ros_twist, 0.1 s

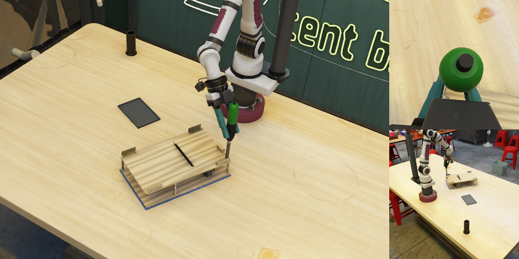R 341 119 194, 18 50 -84, 94 -34 0, 30. Camera 1498 624 1301, -66 -36 -66, -52 85 5

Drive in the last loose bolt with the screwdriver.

twist: {linear: {x: 0.000, y: 0.000, z: 0.000}, angular: {x: 0.00, y: 0.00, z: 0.00}}
gripper: {position: 0.000}
